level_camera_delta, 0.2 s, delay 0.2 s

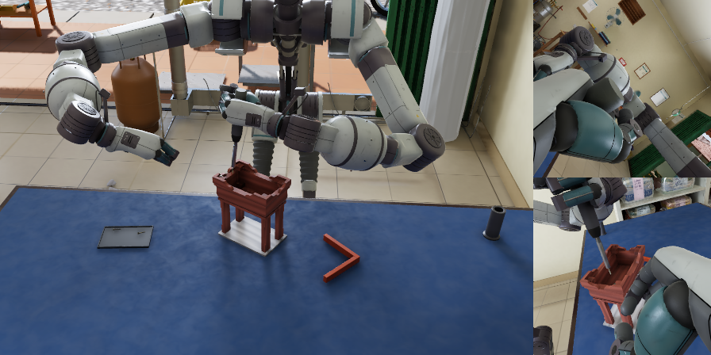R -279 779 1287, 32 74 59, 88 0 -48, 3, tips 24 41 133, 27 75 135, 9 54 93. L -105 636 1374, -43 0 90, 90 12 43, 0, tips 48 -80 126, 30 -52 81, 7 -50 81. Base. Camera 1803, 0 55 83, 100 0 0

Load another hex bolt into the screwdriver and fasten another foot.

R500500500500500500499t500500500i500500500m499500500 L514482510520489505500t497490492i502495489m500495493 B500500500
